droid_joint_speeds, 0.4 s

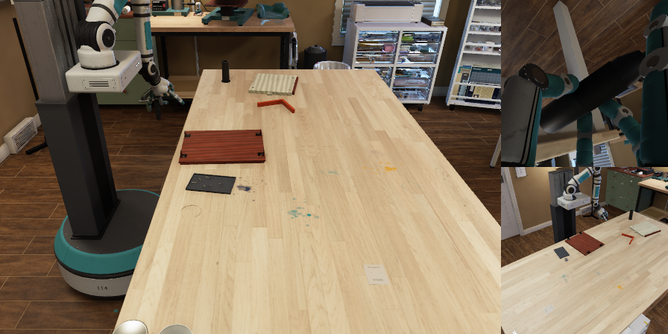R joints -71 49 135 0 -40 -10, 209 423 716, 20 55 -81, 10 81 57, 31, tips 0 -23 145, 95 -31 143, 14 19 145, -14 20 145, -90 -29 145. Torso joints 660. Base. Camera 683 -1569 1505, -2 86 -52, 100 2 0

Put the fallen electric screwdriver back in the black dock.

[-0.02, -0.35, 0.08, 0.07, -0.02, -0.44, 0.90, 0.000, 0.000, 0.000, 0.000, 0.000, 0.000, 0.000, 0.000, 0.000, 0.000, 0.000, 0.000, 0.000, 0.000, 0.000, 0.000, 0.000, 0.000, 0.000]
